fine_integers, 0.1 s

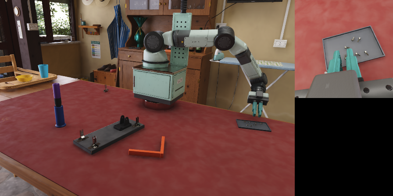R -50 547 812, 77 14 -62, 19 -98 1, 14. Camera 1125 572 1240, -82 -47 -33, -51 86 2
-5000,54703,81206,-27501,-2620,-13304,1394

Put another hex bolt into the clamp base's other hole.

-4796,54801,80705,-27499,-2619,-13308,1394
